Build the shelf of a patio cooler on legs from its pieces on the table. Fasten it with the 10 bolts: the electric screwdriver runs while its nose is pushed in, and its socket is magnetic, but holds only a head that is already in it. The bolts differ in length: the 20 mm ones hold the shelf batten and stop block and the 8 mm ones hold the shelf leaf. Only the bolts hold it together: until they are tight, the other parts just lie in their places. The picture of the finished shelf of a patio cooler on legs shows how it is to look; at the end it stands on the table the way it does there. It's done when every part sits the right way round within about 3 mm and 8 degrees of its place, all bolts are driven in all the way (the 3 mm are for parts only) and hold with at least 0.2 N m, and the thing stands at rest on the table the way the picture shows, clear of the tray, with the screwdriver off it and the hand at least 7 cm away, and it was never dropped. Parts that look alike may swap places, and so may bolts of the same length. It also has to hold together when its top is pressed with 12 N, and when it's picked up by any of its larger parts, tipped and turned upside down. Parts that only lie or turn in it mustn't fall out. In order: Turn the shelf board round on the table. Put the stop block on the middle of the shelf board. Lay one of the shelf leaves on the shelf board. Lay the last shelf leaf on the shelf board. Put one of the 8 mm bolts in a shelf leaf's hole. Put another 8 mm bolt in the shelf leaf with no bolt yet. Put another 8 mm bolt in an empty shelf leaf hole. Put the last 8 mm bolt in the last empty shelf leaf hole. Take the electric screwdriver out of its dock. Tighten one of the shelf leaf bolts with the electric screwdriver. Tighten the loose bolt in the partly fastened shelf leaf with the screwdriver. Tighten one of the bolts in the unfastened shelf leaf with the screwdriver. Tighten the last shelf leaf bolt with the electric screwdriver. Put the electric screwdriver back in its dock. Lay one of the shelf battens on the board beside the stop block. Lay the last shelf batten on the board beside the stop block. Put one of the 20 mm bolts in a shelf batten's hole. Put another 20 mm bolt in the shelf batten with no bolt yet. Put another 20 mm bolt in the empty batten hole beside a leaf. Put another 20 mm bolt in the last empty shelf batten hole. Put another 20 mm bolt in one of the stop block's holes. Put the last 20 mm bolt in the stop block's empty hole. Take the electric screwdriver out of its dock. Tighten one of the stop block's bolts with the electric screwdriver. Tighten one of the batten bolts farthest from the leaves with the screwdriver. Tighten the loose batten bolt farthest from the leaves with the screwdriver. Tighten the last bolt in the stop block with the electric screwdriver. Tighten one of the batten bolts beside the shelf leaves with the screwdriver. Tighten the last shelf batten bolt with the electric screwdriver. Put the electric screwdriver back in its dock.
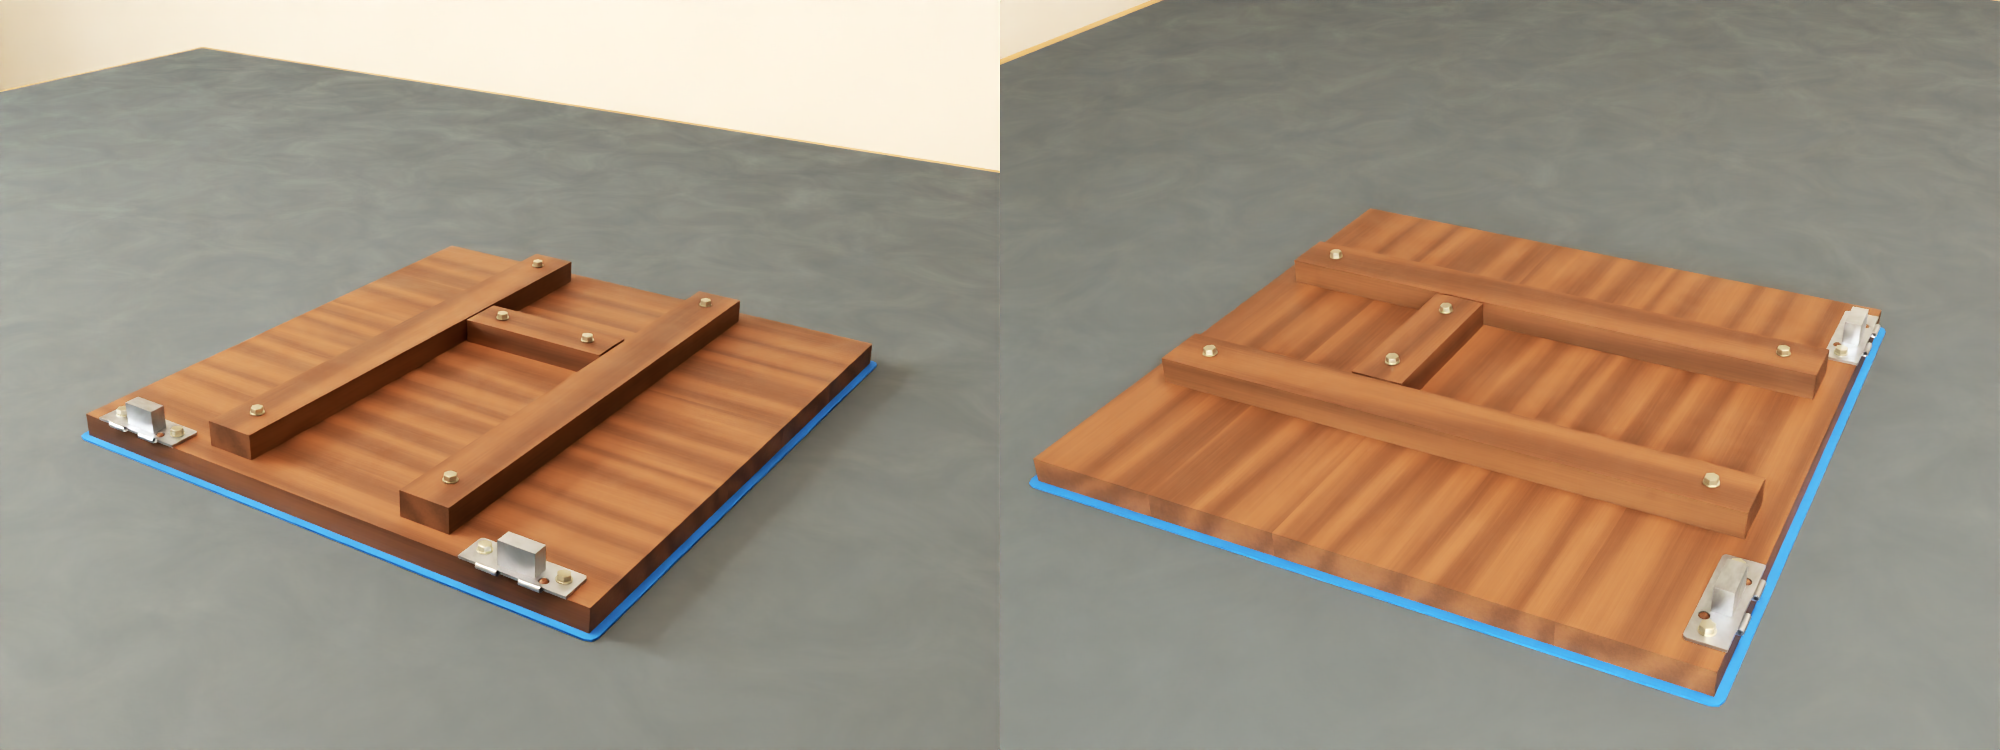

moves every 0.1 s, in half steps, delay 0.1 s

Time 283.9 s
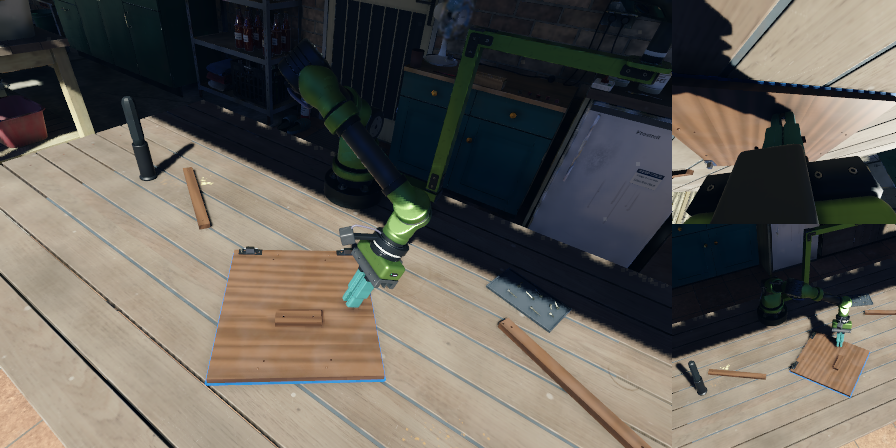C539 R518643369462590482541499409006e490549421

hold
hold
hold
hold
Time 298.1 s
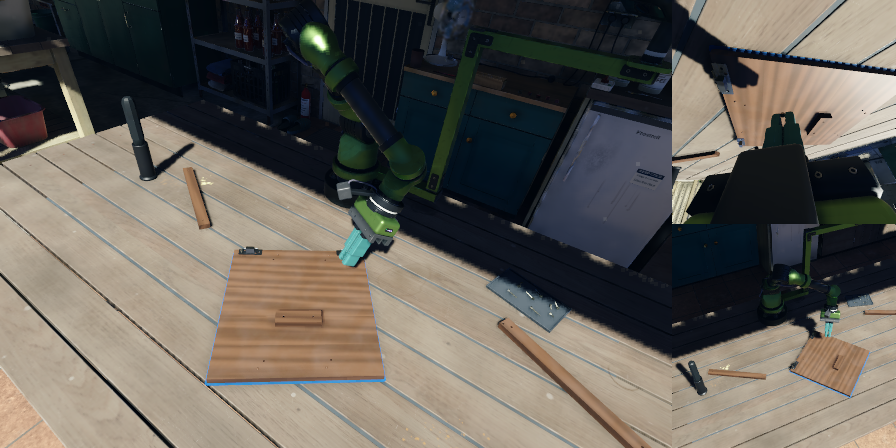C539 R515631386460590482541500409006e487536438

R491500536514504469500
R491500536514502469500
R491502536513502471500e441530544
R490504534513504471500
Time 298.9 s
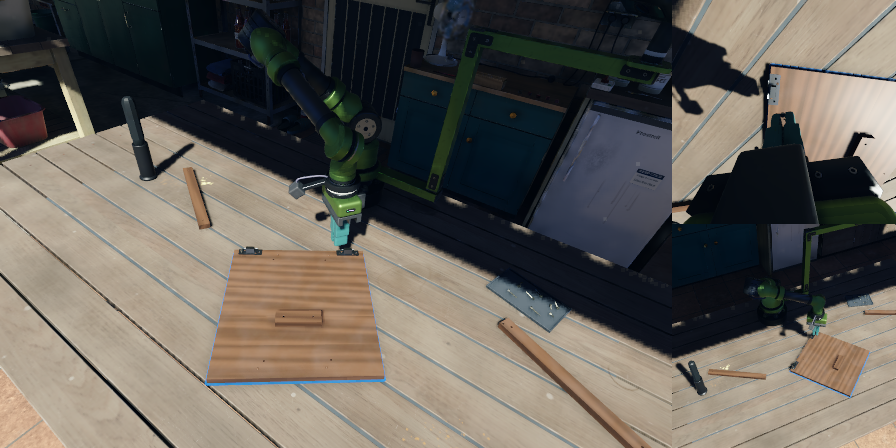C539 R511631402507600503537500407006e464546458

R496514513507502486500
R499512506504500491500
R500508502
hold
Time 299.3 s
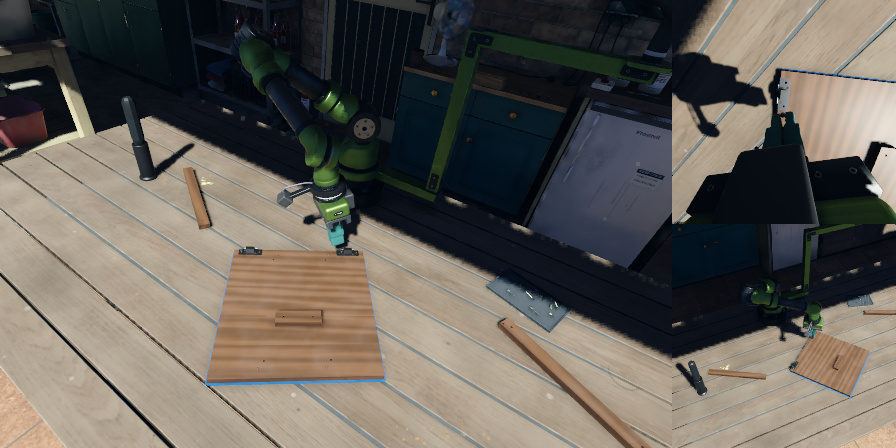C539 R511634405519598508536500407006e459552461

hold
hold
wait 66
R500504500
R500510500
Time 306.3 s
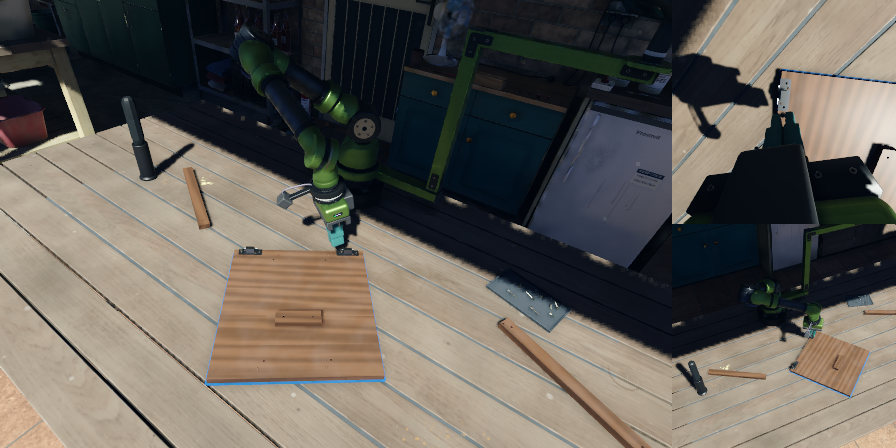C539 R511635405519598508536500407006e459552461

R500518502
R500526502
R500526500
R500524498
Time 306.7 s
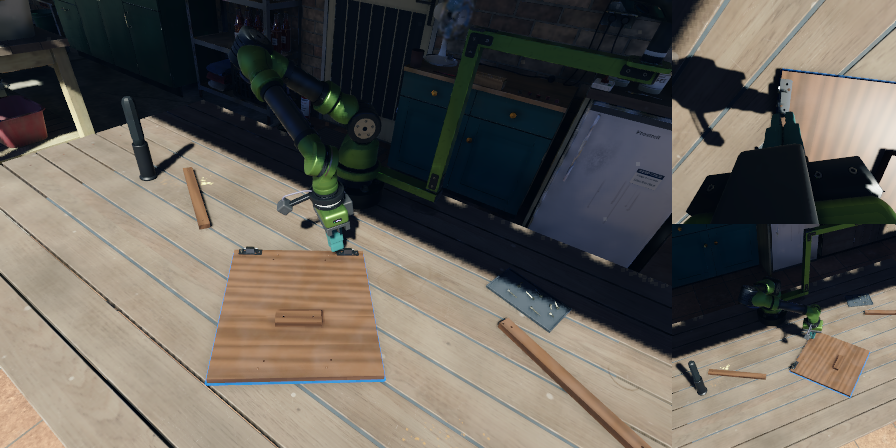C539 R511639405519598508536501407006e458553459

R500518500
R500510500
R500506500
R500506500
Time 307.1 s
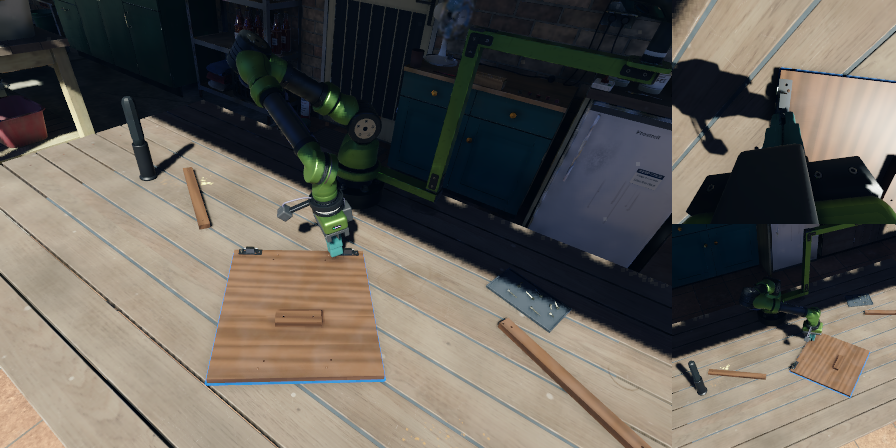C539 R511643405519598508536500407006e458555458

hold
R502500502
R500500502
R499500504
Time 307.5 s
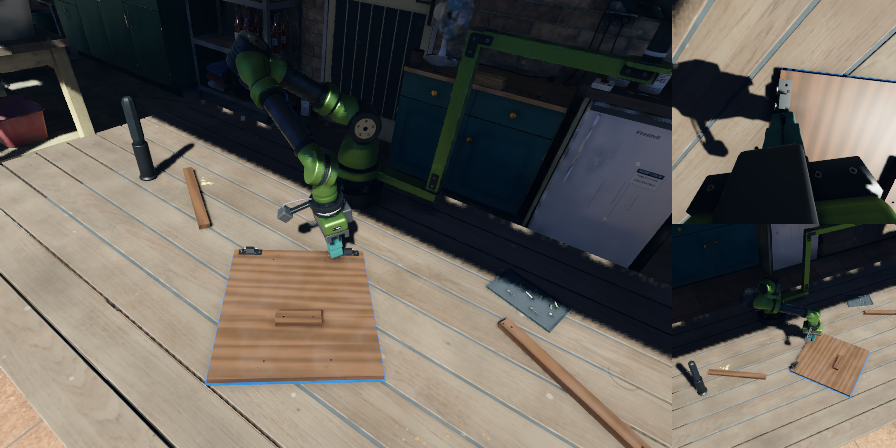C539 R511643405519598508536500407006e458555457

R498500502
R498500500e496508501
hold
R498500498
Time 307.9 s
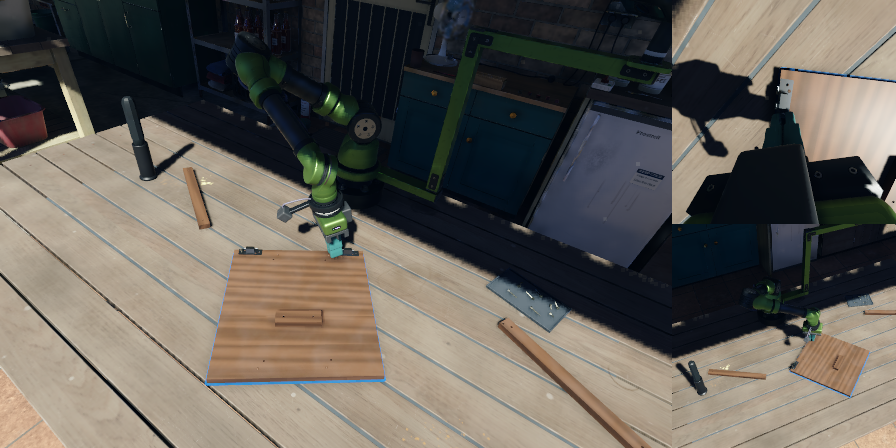C539 R511643405520598508536500407006e457556458

hold
R500500498
hold
R502500500
hold
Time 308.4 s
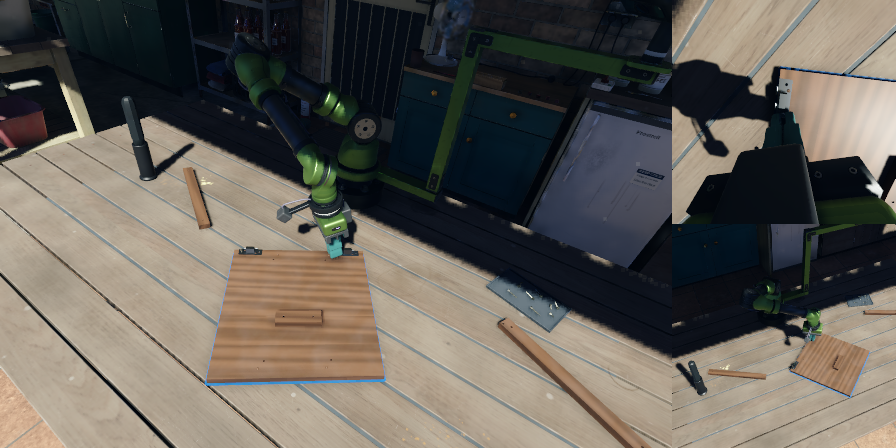C539 R510643405519598508536501407006e457556457

R502500502
R500500502
hold
R498500500
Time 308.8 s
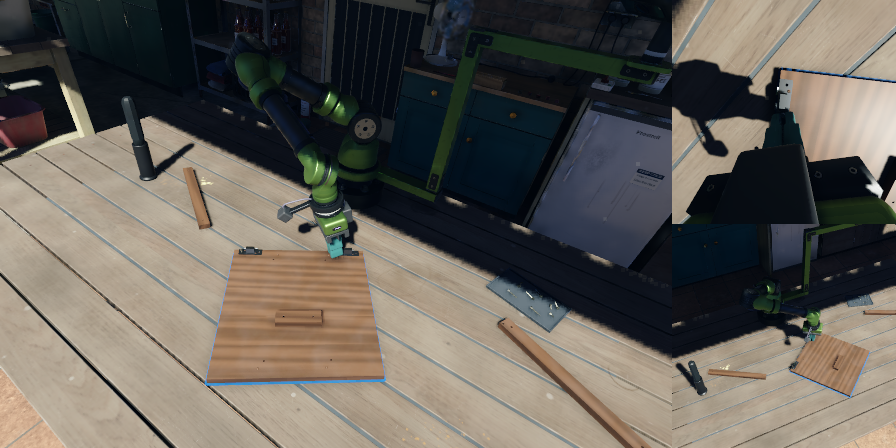C539 R511643405519598508536500407006e457556457

hold
hold
R500502500
hold
hold
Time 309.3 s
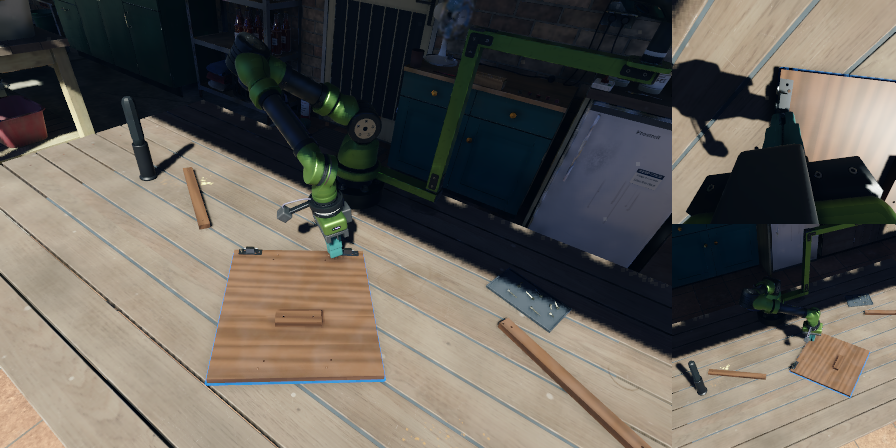C539 R510643405519598508536500407006e457556457

hold
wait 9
R500500500500500500515
R498500500500500500504
R500498500
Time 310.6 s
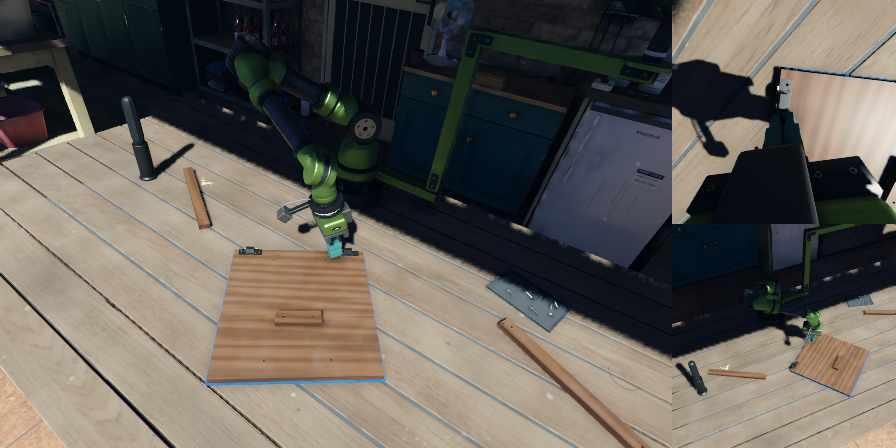C539 R510644405519598508536500407006e457556457

R500494502
R500486500500500500505
R500474500
R500468500
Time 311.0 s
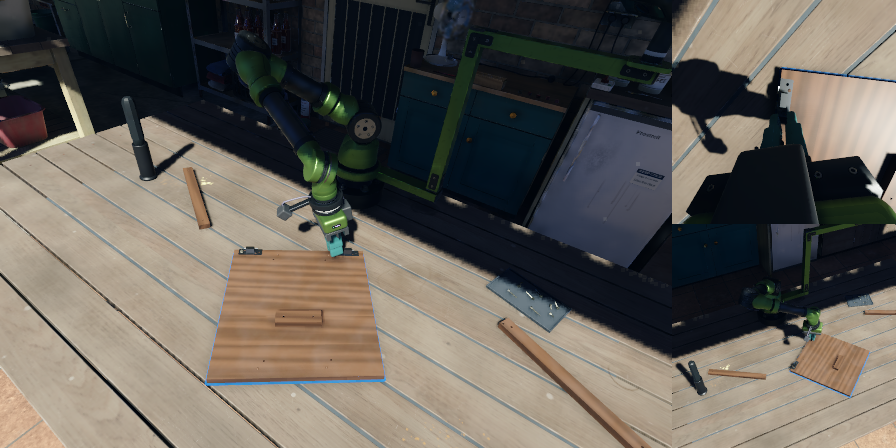C539 R510642405519598508536500407010e457555458

R500472500
R500482500
R500492500
hold
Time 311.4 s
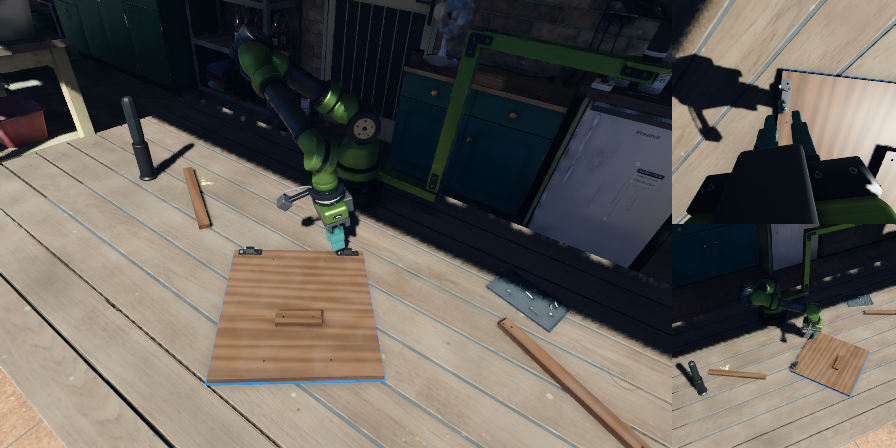C539 R510636405519598508536500407022e459552460

hold
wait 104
R502496500
R504490499500502500503
R515484495500508498500
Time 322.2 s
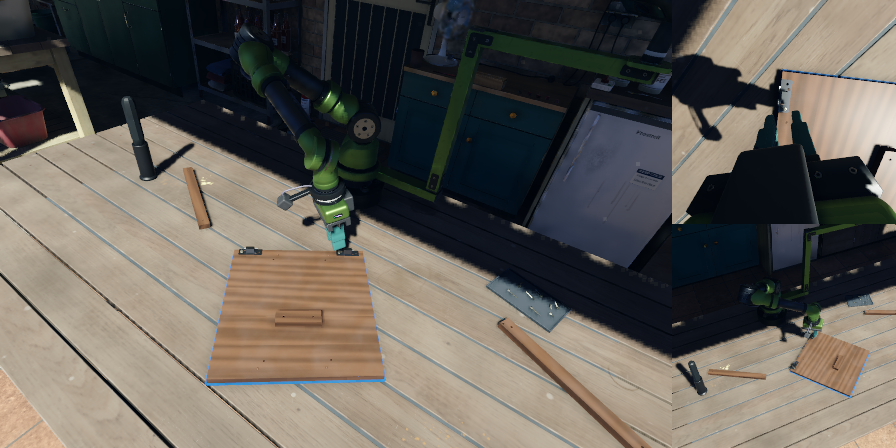C539 R511635405519598508536500407022e459552460

R533478489502512498500
R552476484502518498500e511496471
R570476482501524496495
R581482478499526494500
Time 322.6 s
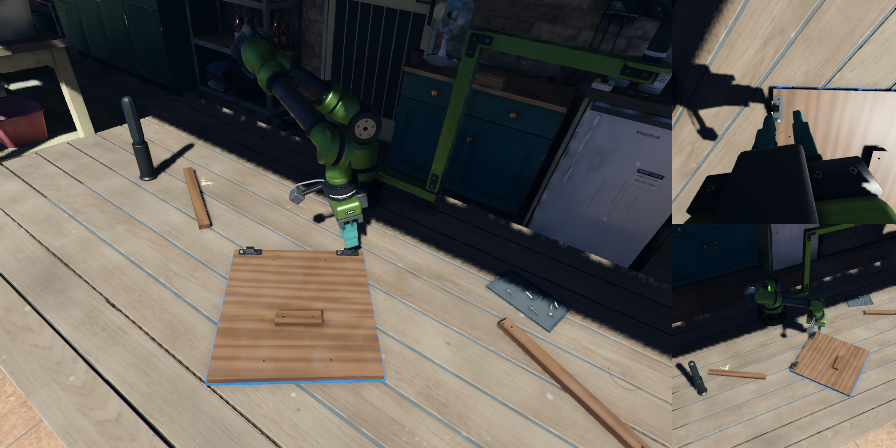C539 R519631402522597506525501403025e460551457

R586488473501528494500
R588490472501528494500e531496439
R586492473499528494500
R589496474499526494500
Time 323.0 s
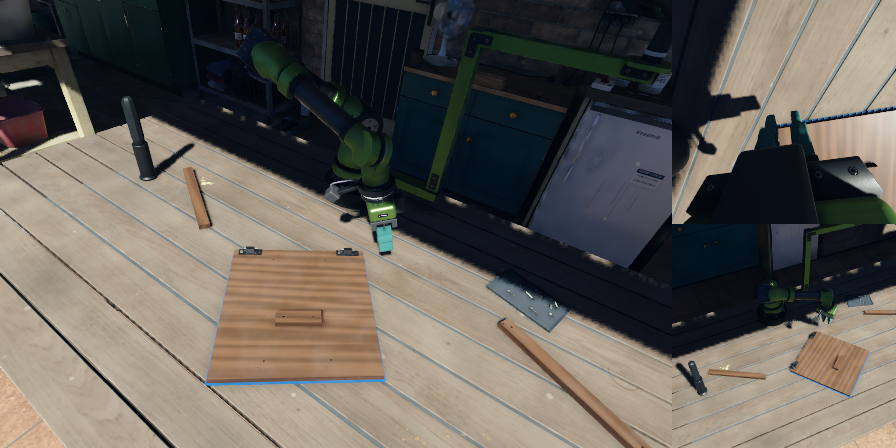C539 R538628397526596502505500400020e466549446

R591498476499526494500
R589498476499528494500e550494445
R587500475499528494500
R588502472499526494500
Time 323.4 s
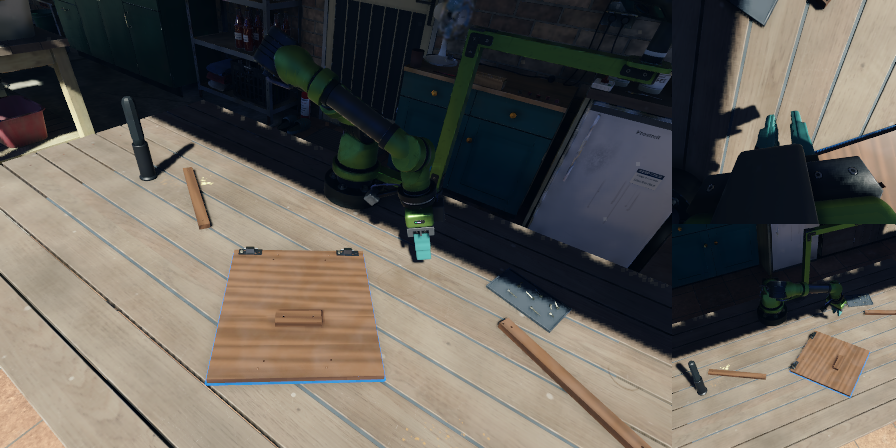C539 R558628391529595496484500401020e477547433

R590500472499526494500
R588500472497528495500e571494457
R586502473497528495500
R586504473497528495500
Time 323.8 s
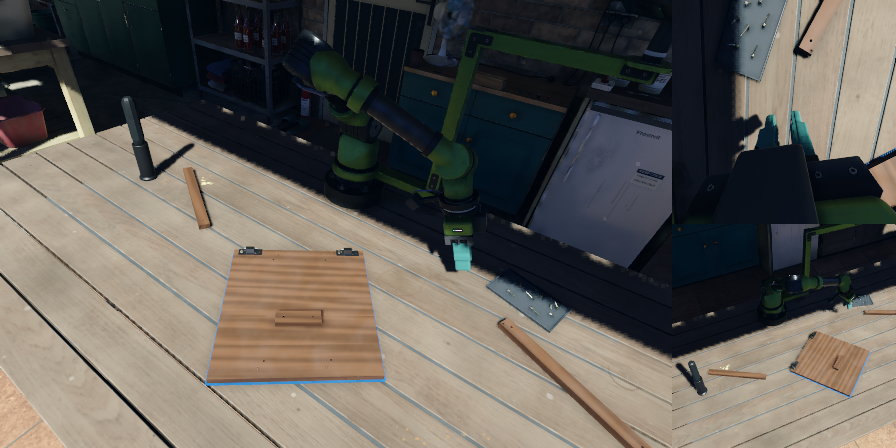C539 R578628385531594489464500407020e492546423

R588504472497526496500
R589506474497526496500e582506472
R589508476497528495500
R587512475495528495500
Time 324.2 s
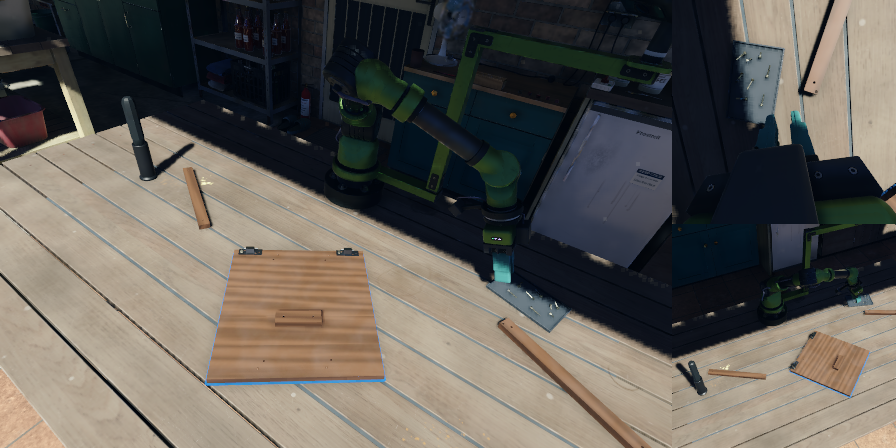C539 R597629380531593481446500416020e509546415

R582514474495526497500
R579520474497526496500e580526482
R575526475495526497500
R563530477495524497500
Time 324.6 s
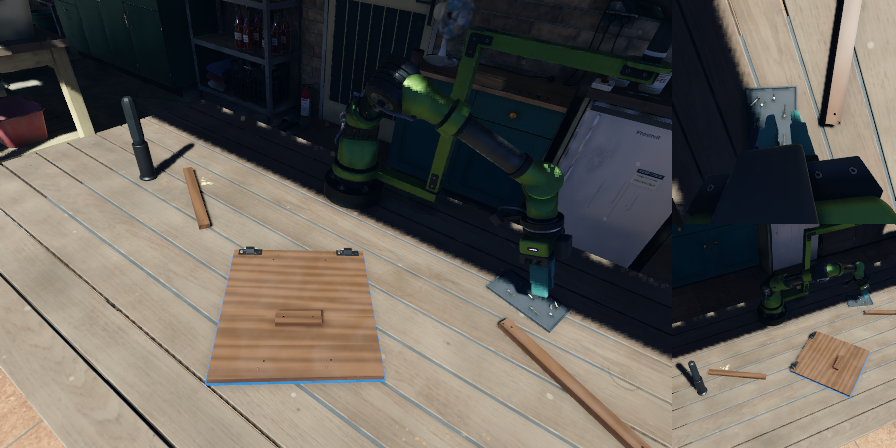C539 R615633374528592473431500428020e528549411

R549530482495520497500
R530528488498514498500
R515522493498508498500
hold
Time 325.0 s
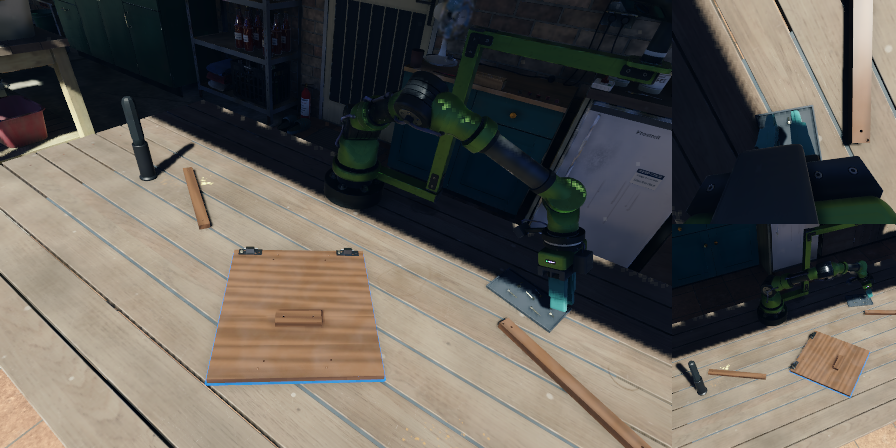C539 R625639371526591467422500438020e541555410

R500504500
hold
hold
hold
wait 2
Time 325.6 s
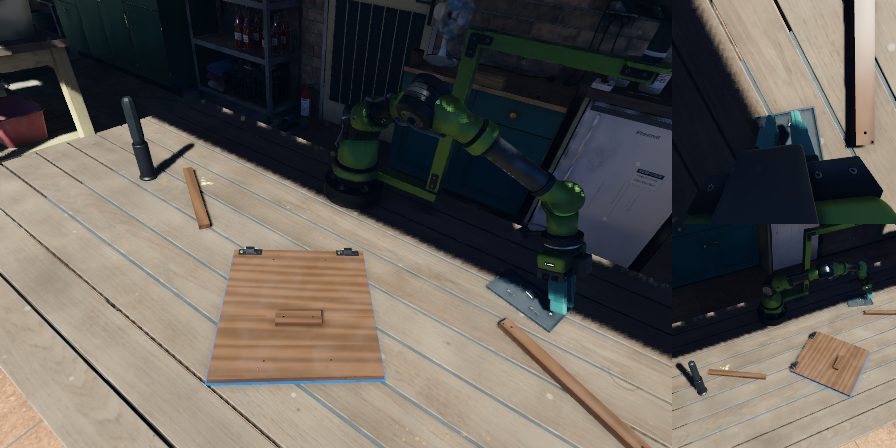C539 R625640371526591467421500438020e542556410

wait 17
R500502498500502500492
R500506498
R498512498500504500500
R495518497500508500500
R495520497500508500500
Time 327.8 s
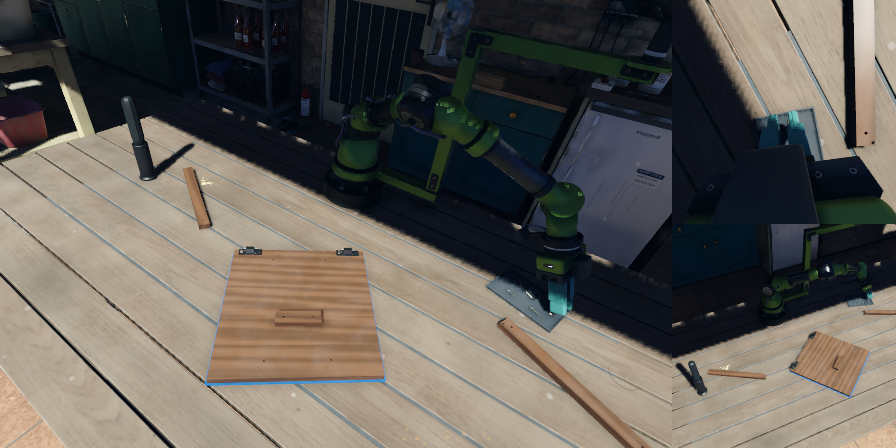C539 R625641371525591466420500440012e543556410

R498518500
R498514500
R500508500
R500504500
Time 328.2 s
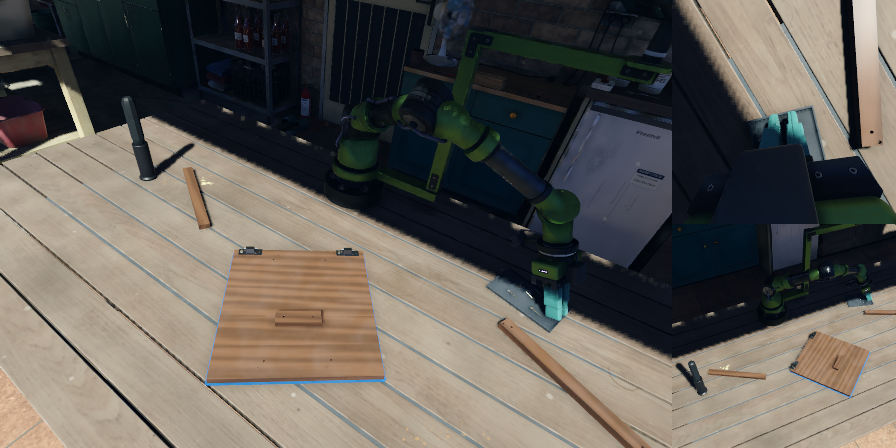C539 R624645370524591465418500443012e544557410

R500502500
hold
R500502500500502500488
hold
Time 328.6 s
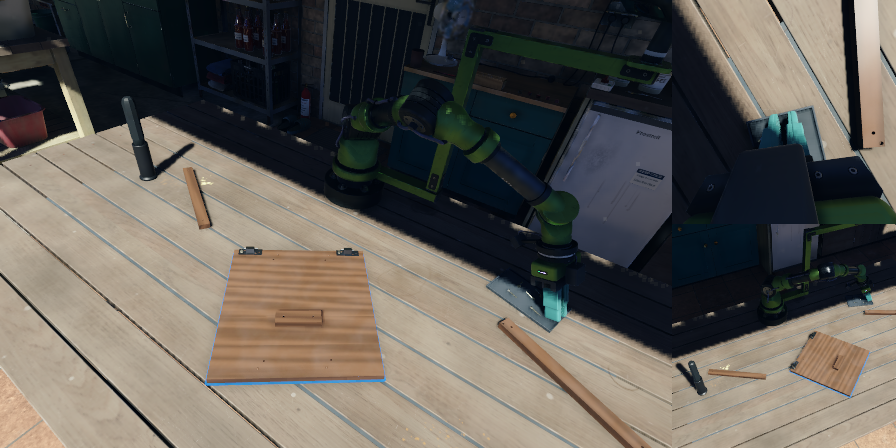C539 R624646370524591465418500443012e544558409

hold
hold
hold
hold
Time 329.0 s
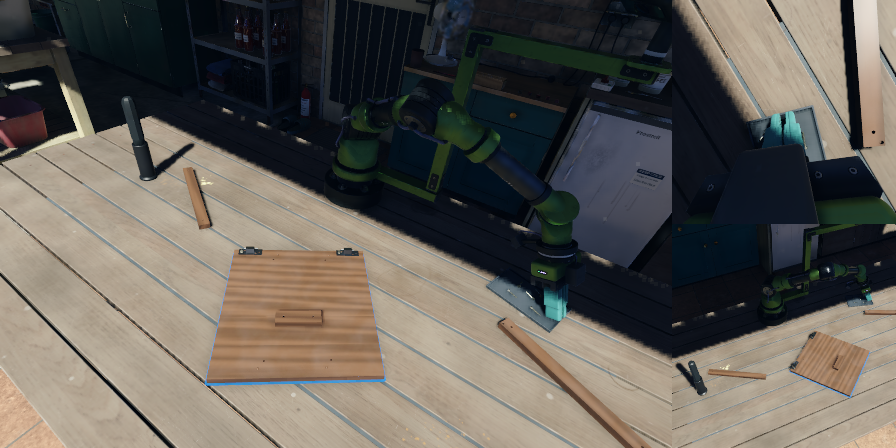C539 R624646370524591465418500443006e544558410

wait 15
R498498500
R496492501e491502496
R487482498500498500500
R475474499500496500500
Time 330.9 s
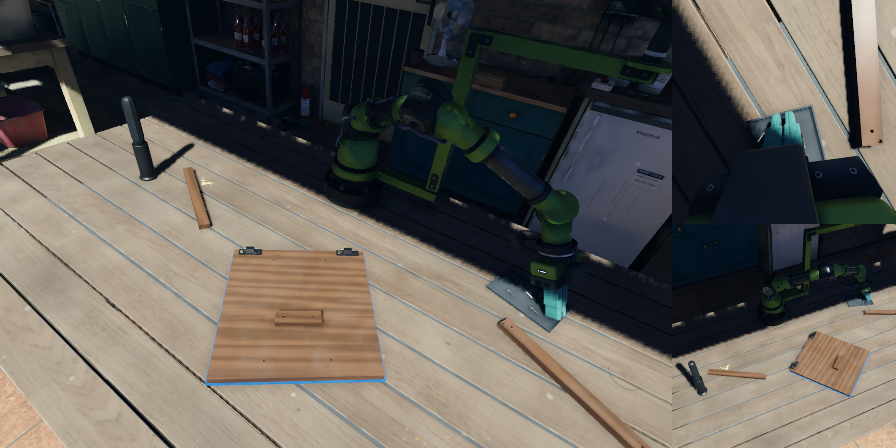C539 R624645370524591465418500443006e543558409

R457468498500494500500
R441468499500492500500
R426474498502492500500
R414482499502492502500
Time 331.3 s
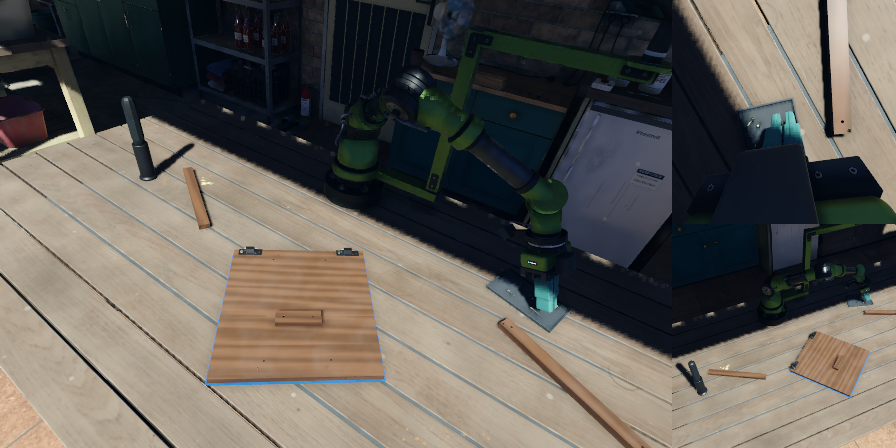C539 R615638370526590466420500440006e534552411

R410488497500492502500
R412492497500492500500
R411496495500492500500
R412496497500492500500e425492521
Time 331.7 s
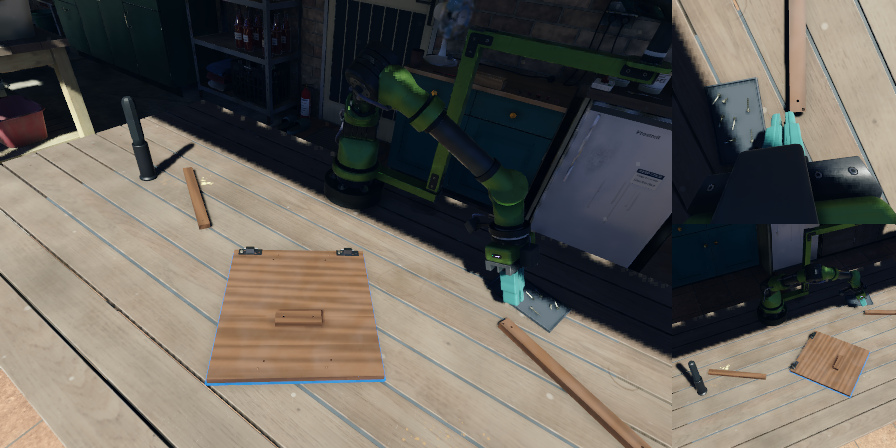C539 R596635370527591468424500435006e517545415

R410496499500492502500
R411498501502492502500
R411500501502492500500
R411498501500492500500
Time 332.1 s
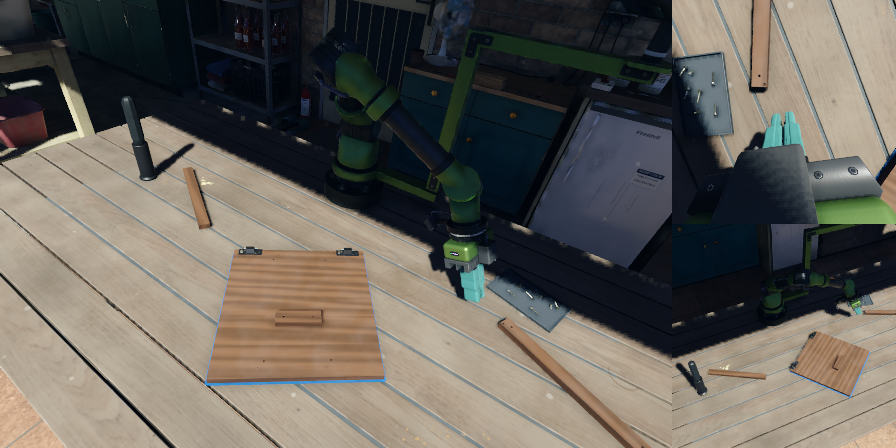C539 R576634370529591470428500430006e501543420

R413500501500492500500e427508535
R414504497500494502500
R413506495500494502500
R416506496500492500500
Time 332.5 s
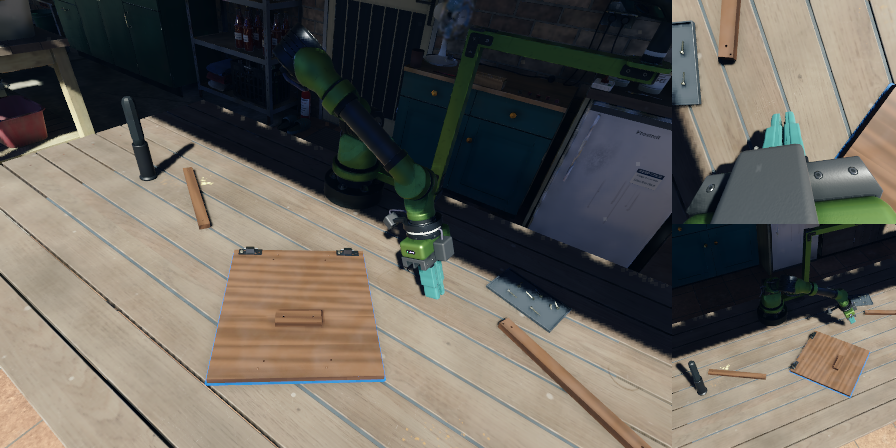C539 R556634370531591471432500426006e485544428

R414508499500492500500e434530536
R412508499500492500500
R414512499500492500500
R420518497500492502500
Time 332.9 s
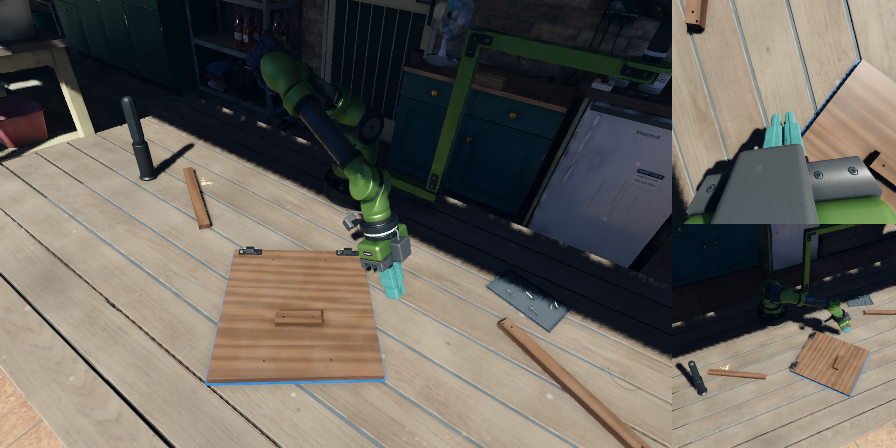C539 R537636369533591473437500422006e471550437

R434520497500492502500
R451522499
R469520500500498500500
R487514498
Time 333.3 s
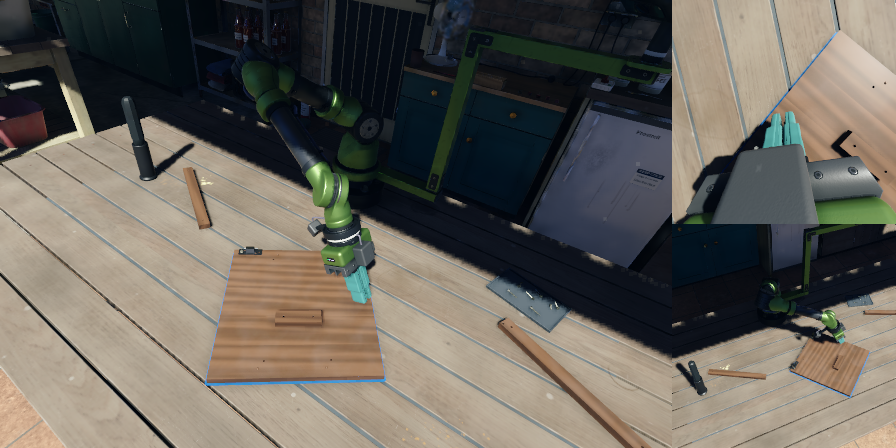C539 R524639369534591475441500419006e464556442

R498510498
hold
R500504500
hold
